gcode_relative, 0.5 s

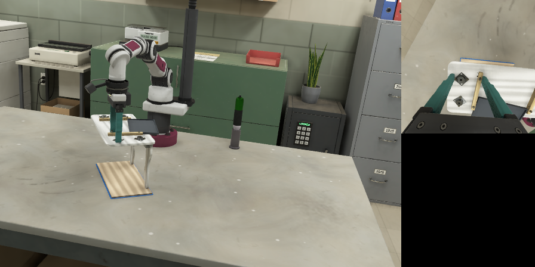R 543 8 204, -1 0 -100, -83 -55 1, 65. Camera 1778 473 669, -94 -15 -32, -19 98 9

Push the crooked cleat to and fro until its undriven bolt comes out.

G91 G1 X0.0 Y0.0 Z0.0 A0.0 B0.0 C0.0 S55.1
